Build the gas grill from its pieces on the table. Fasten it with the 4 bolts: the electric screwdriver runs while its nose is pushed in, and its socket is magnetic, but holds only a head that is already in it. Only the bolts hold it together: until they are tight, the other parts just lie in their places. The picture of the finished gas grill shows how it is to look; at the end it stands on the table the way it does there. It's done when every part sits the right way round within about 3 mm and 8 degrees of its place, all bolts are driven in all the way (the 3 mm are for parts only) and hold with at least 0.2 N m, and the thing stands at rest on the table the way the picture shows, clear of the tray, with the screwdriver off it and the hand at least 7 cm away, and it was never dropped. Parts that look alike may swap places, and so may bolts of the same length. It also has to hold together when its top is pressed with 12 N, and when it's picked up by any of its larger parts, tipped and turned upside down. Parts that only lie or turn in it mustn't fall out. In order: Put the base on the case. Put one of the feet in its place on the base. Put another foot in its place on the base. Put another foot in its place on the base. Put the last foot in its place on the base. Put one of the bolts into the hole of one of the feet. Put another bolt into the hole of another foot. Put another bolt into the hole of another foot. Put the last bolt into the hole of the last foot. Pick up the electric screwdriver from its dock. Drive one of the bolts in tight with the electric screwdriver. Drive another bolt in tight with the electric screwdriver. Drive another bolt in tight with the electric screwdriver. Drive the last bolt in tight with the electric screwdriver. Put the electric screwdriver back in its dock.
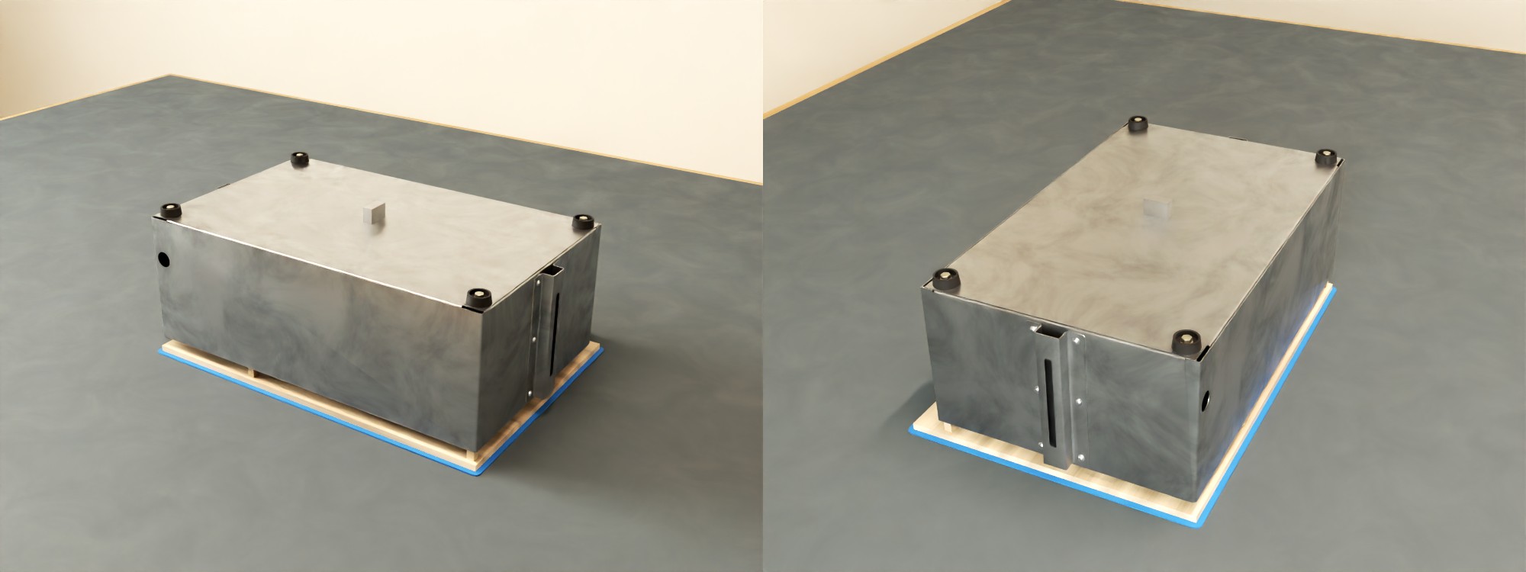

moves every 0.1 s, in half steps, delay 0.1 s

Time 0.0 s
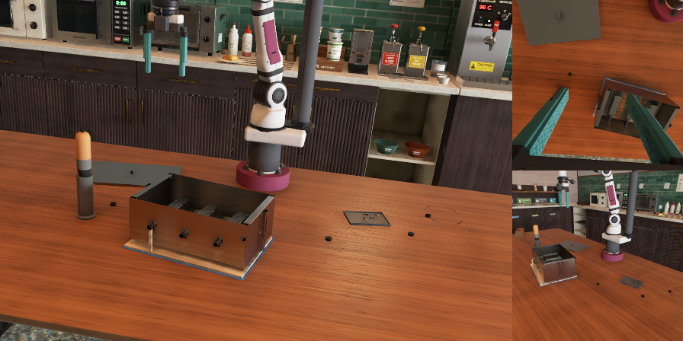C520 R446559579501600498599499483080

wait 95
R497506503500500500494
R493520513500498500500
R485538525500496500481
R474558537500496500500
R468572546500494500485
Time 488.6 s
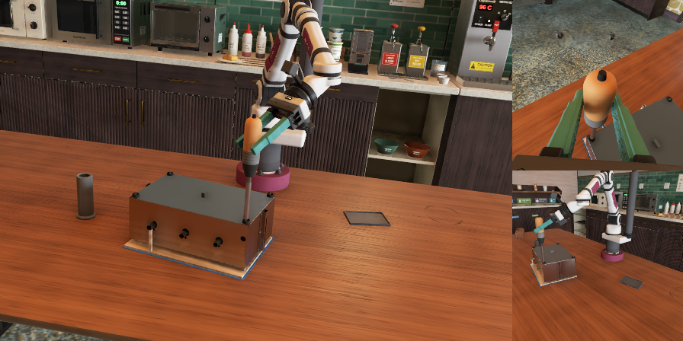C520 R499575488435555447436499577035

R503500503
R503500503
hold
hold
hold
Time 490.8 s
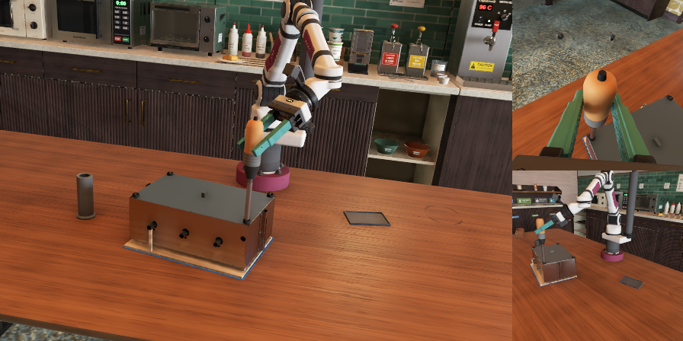C520 R500577488435554447436499577035

hold
R500508500
hold
hold
R500508500
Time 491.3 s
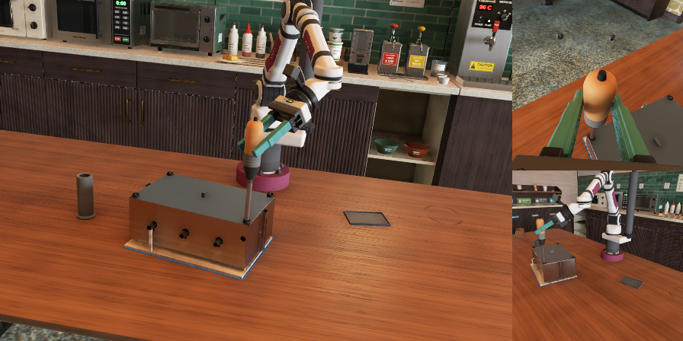C520 R500577488435554447436499577035

hold
hold
R500508500
hold
hold
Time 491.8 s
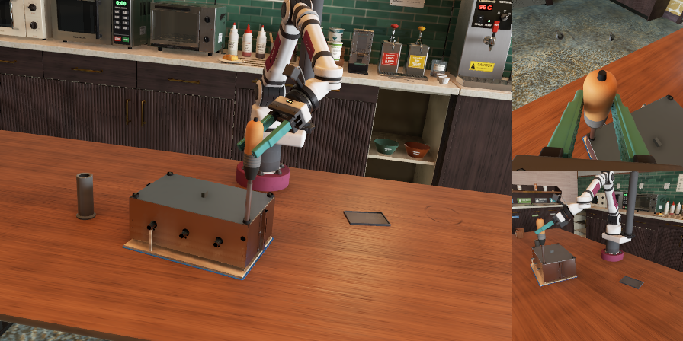C520 R500577488435554447436499577035

R500508500
hold
hold
R500508500
hold
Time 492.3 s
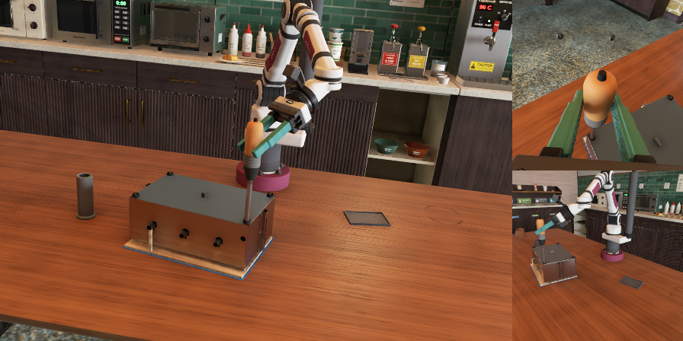C520 R500577488435554447436499577035

hold
R500508500
hold
hold
R500508500
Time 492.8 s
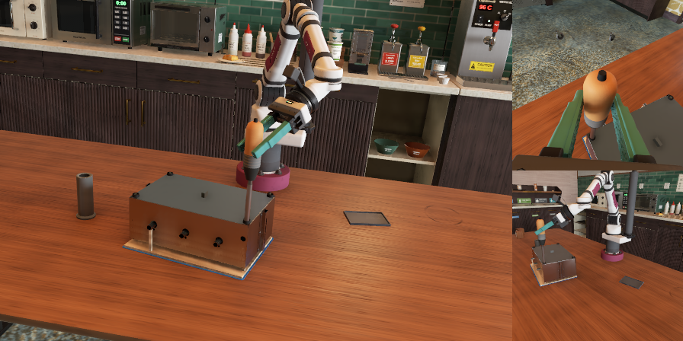C520 R500577488435554447436499577035

hold
hold
R498508500
hold
R500508500
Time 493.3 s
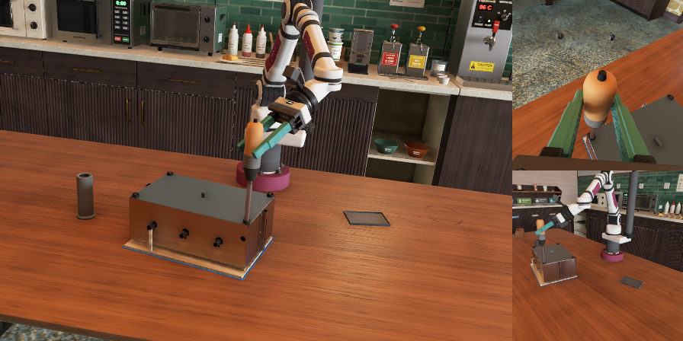C520 R500578488435554447436499577035

hold
hold
hold
R500508500
hold
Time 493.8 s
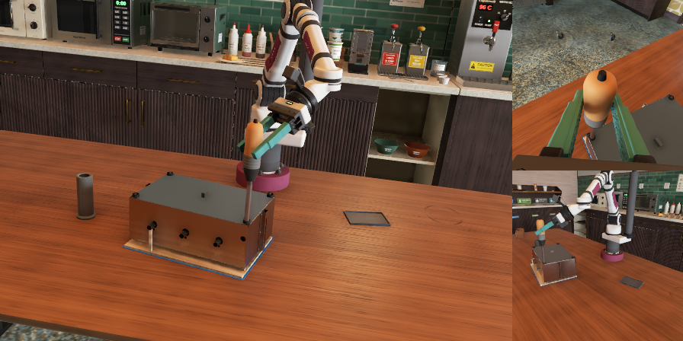C520 R500578488435554447436499577035

hold
hold
hold
R500508500
hold
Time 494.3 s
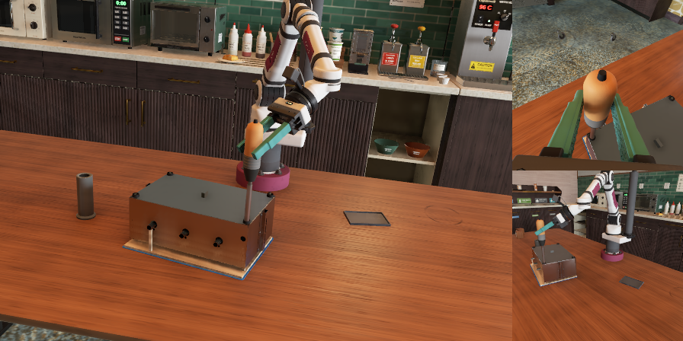C520 R500578488435554447436499577035

R500508500
hold
hold
R500508500
hold
